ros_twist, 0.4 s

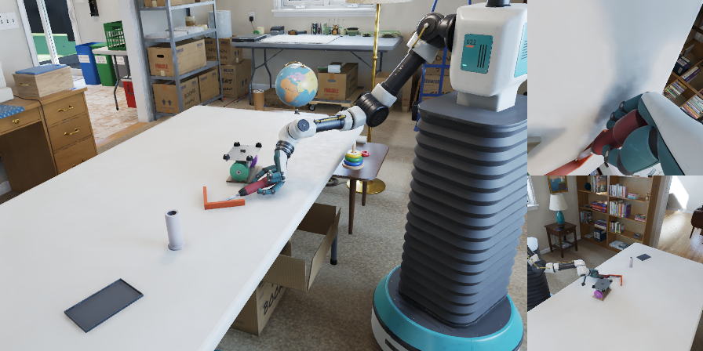R 628 -383 37, 94 -19 -28, -1 81 -59, 22, tips 15 30 124, 24 66 125, 6 69 125, -10 43 56, -22 42 50. Base. Camera 1350 684 682, -52 -74 -43, -81 59 -4

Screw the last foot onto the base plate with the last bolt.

twist: {linear: {x: 0.006, y: 0.010, z: -0.002}, angular: {x: 0.00, y: 0.00, z: 0.00}}
gripper: {position: 0.008}
thumb: {thumb_x: 0.000, thumb_y: 0.000, thumb_z: 0.000}
index: {index_x: 0.000, index_y: 0.000, index_z: 0.000}
middle: {middle_x: 0.000, middle_y: 0.000, middle_z: 0.000}
ring: {ring_x: 0.000, ring_y: 0.000, ring_z: 0.000}
little: {little_x: 0.000, little_y: 0.000, little_z: 0.000}
cmd_vel: {linear: {x: 0.000, y: 0.000}, angular: {z: 0.000}}
